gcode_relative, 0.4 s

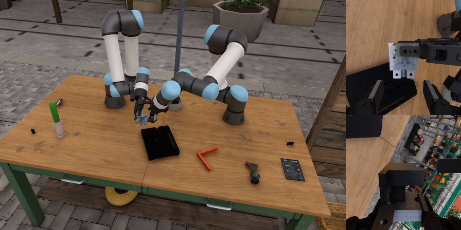R 442 -129 216, 88 12 -46, 37 45 82, 40. L 465 -53 254, -38 -45 -81, -87 -12 47, 58. Camera 1505 226 1048, -79 -12 -60, -18 98 3

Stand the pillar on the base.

T1 G91 G1 X0.0 Y-0.1 Z0.0 A0.0 B0.0 C0.0 S30.3
T2 G91 G1 X-2.8 Y-3.1 Z-6.0
